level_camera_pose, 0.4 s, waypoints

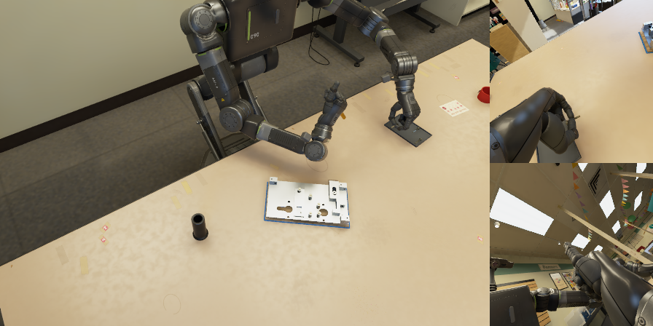R 261 800 1002, -23 -40 89, 80 -60 -6, 0, tips 67 94 79, 22 36 73, 5 31 69, -11 27 64, -28 39 74. L 546 1008 1010, -23 97 -7, -50 -5 86, 0, tips 18 -38 107, 19 -52 108, 7 -43 69, -10 -41 62, -21 -40 56. Base. Camera 1057, 0 77 64, 100 0 0
R565700501477460589580440494000t500500500i500500500m500500500r500500500l500500500 L637752503477597493450495586000t500500500i500500500m500500500r500500500l500500500 B500500500

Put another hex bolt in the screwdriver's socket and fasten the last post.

R565700501477461589580440494000t498501501i500500495m500502493r500502495l500500497 L614748504438578487462484591000t500499500i500502498r500500499
